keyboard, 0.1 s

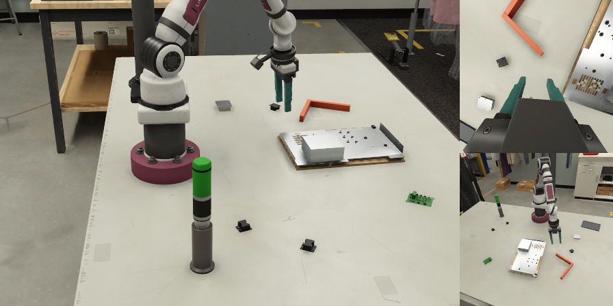R 164 666 1581, 8 98 18, 37 13 -92, 45. Camera 1496, 1 47 89, 100 -2 0

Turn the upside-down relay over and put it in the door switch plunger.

> a3 f1 w6 i1 q2 l3
